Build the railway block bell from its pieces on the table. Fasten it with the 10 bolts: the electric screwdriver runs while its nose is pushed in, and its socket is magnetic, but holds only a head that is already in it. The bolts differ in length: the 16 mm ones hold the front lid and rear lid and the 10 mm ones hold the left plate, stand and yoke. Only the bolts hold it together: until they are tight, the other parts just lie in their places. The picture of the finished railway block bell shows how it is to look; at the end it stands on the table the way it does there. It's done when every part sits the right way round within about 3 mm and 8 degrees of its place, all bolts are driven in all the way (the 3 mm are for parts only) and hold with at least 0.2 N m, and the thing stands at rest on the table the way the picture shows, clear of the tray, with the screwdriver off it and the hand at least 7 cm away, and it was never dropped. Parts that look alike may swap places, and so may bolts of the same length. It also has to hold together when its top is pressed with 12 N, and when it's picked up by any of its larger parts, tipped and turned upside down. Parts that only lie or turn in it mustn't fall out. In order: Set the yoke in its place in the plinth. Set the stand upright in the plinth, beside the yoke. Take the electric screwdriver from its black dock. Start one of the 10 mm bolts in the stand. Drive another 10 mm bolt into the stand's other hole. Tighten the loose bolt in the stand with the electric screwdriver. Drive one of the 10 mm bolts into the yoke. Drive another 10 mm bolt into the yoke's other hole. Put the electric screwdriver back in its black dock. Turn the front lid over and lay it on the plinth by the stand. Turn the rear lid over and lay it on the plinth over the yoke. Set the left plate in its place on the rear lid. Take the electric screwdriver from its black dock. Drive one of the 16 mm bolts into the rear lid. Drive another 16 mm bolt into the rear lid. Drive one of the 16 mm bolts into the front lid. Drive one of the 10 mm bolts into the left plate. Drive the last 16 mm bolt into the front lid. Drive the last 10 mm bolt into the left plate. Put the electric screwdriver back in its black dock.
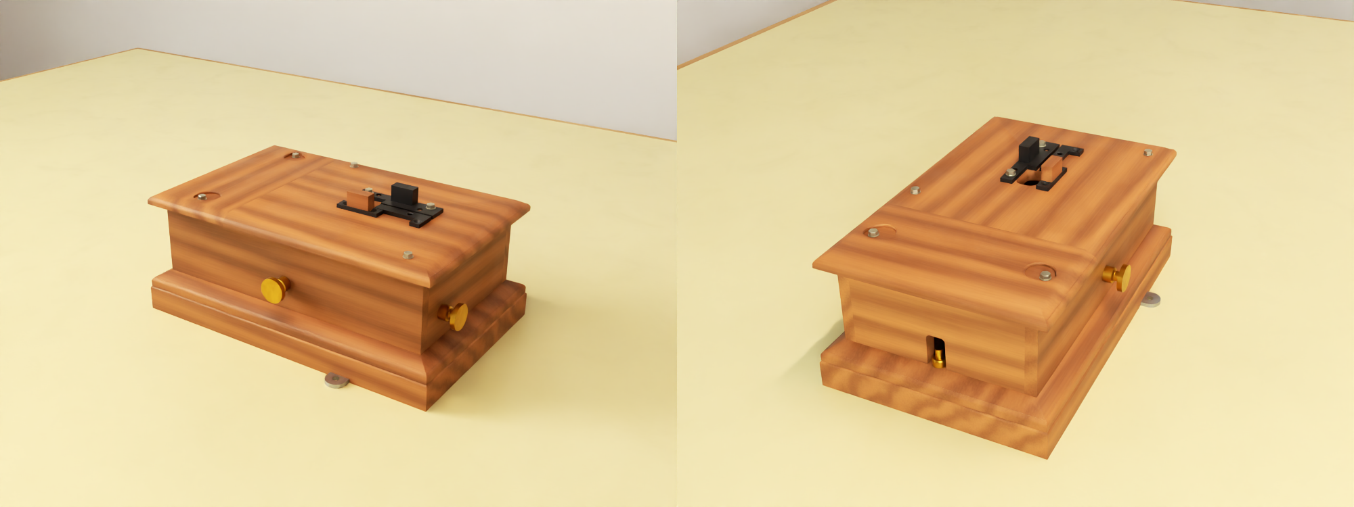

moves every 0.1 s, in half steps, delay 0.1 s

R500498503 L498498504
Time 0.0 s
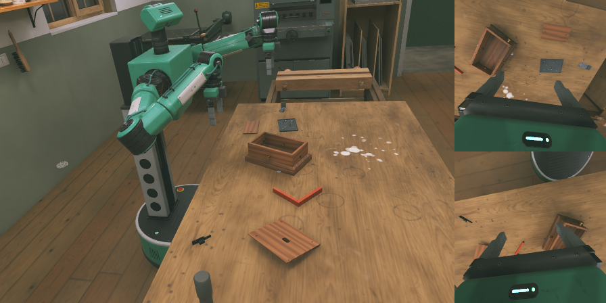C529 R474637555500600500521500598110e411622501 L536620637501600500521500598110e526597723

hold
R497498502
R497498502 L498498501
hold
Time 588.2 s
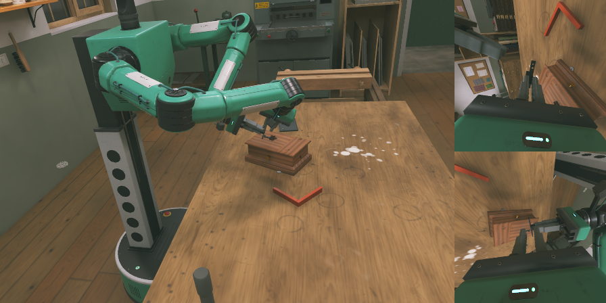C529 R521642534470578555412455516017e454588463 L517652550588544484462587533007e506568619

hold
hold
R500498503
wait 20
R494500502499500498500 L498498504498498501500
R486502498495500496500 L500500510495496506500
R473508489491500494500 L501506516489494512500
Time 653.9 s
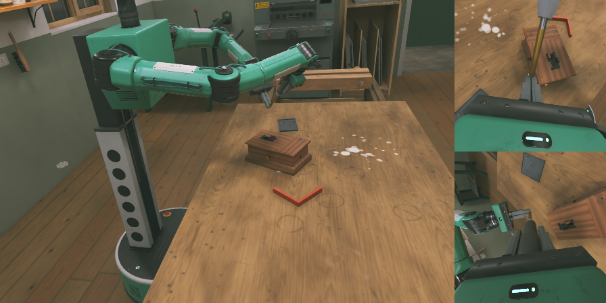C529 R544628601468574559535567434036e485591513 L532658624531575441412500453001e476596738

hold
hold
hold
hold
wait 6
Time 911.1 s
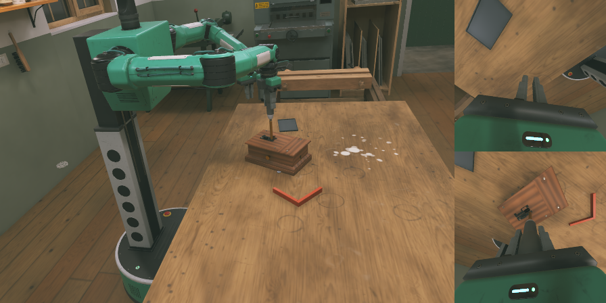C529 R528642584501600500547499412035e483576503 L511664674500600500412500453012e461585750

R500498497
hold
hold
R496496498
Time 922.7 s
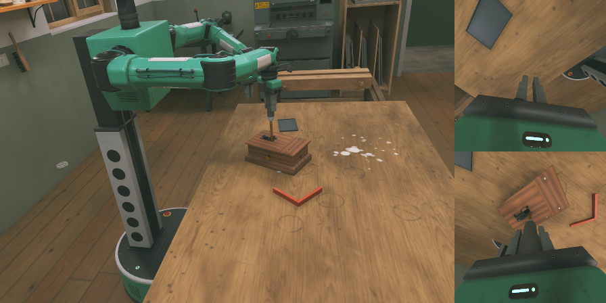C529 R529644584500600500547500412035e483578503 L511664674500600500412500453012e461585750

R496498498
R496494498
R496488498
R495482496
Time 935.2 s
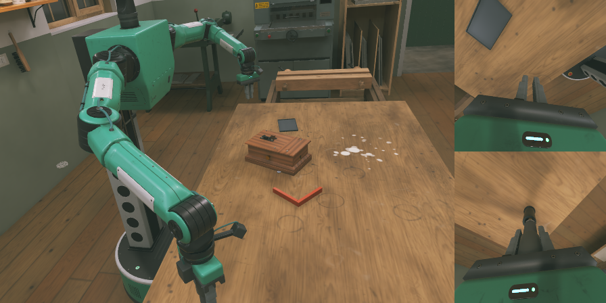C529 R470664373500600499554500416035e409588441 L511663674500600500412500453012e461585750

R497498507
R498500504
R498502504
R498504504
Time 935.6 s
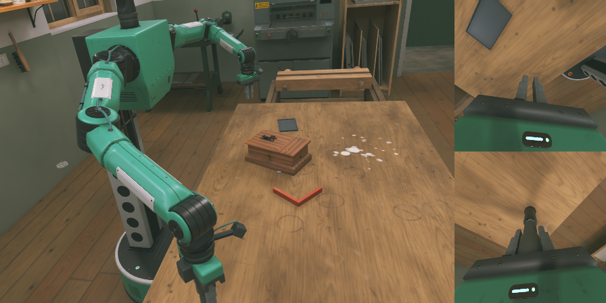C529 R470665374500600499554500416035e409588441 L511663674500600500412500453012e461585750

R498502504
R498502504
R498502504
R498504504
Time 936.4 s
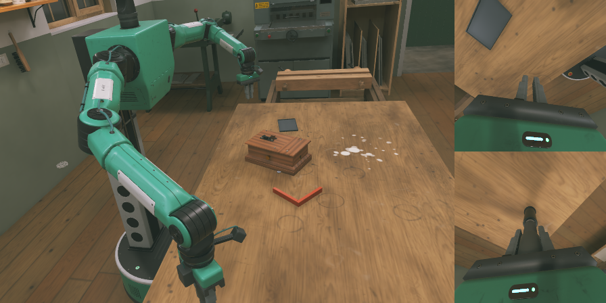C529 R470667373499600499554499416035e409590441 L511663674500600500412500453012e461585749

R499494506
hold
hold
R498494504502500499500
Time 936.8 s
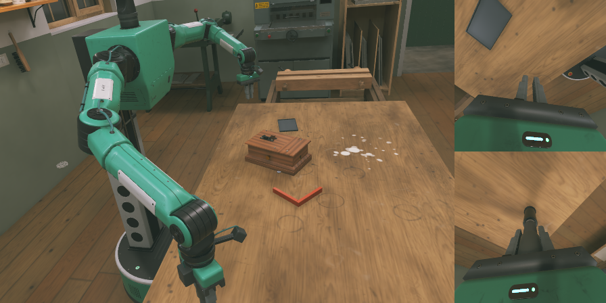C529 R470667373499600498554499416035e409589441 L511663674500600500412500453012e461585749

hold
hold
hold
hold
hold
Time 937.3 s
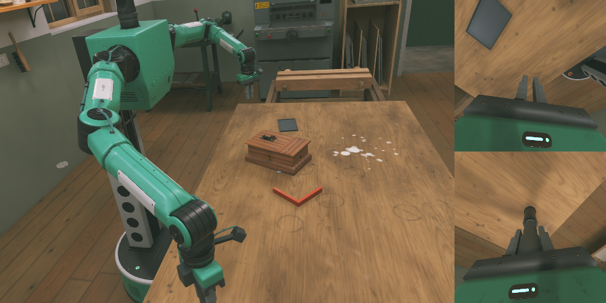C529 R470667373499600499554499416035e409589441 L511663674500600500412500453012e461585750

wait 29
R499496506502500499520
hold
hold
hold
hold
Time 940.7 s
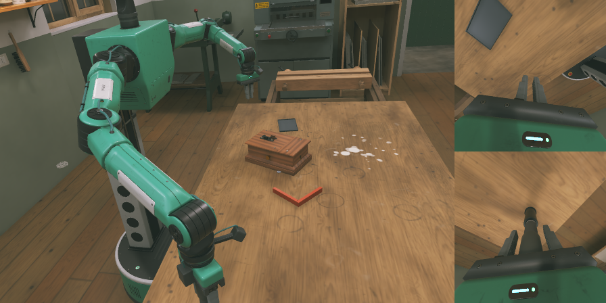C529 R470667374500600500554500416055e409590441 L511663674500600500412500453012e461585750

hold
R500498503
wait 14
R497494502
R498490501
R498482501
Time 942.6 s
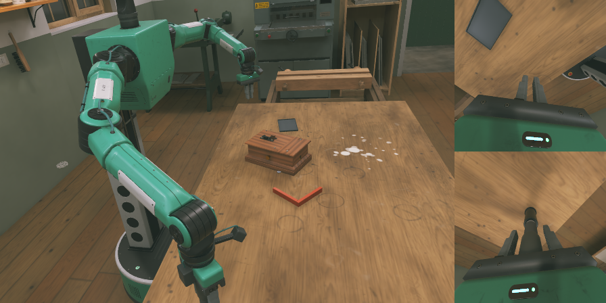C529 R470667374500600500554500416055e409590441 L511663674500600500412500453012e461585750

R497474502
R497460502
R498444501
R501428502
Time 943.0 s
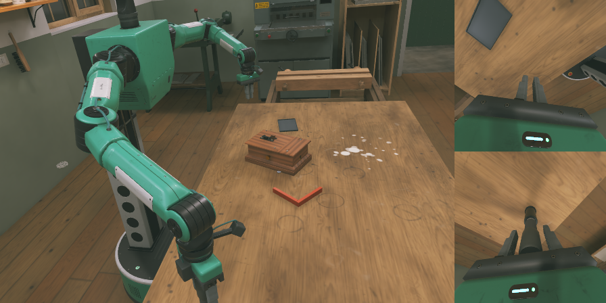C529 R470662374500600500554500416055e407588441 L511663674500600500412500453012e461585750

R500416503
R501418504
R500426503
R501444502
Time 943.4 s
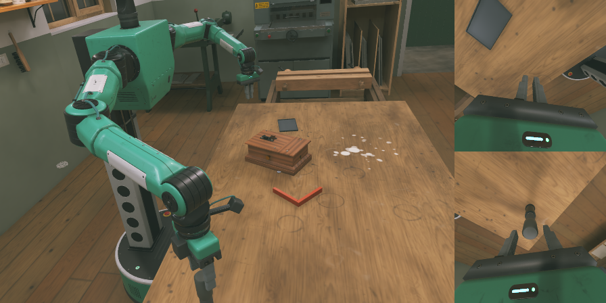C529 R470647374500600500554500416055e404582440 L511663674500600500412500453012e461585750

R500464500
R498480501
hold
hold
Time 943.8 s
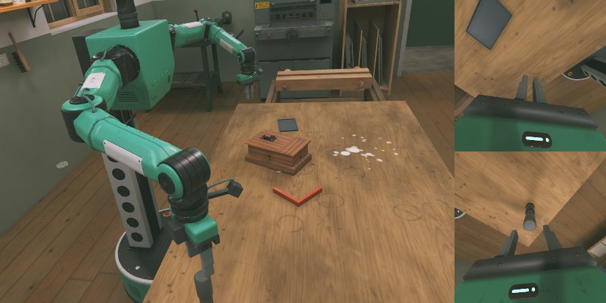C529 R471639374500600500554500416055e404580440 L511663674500600500412500453012e461585750

hold
hold
hold
hold
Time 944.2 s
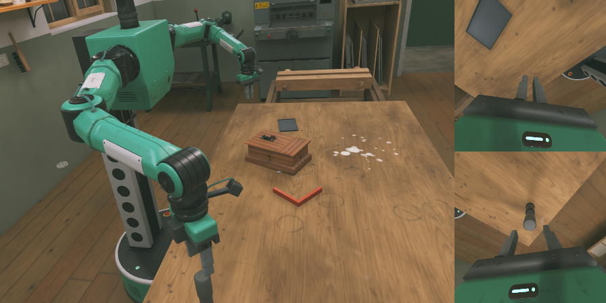C529 R471639374500600500554500416055e404580440 L511663674500600500412500453012e461585750

hold
hold
hold
hold
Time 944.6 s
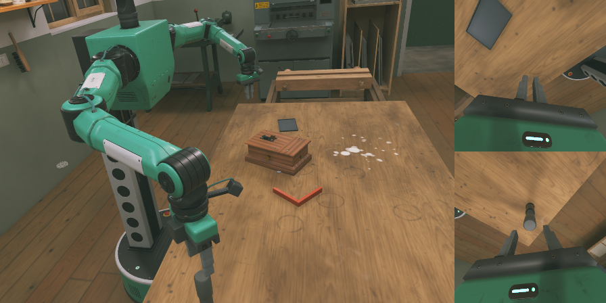C529 R471639374500600500554500416055e404580440 L511663674500600500412500453012e461585750

done
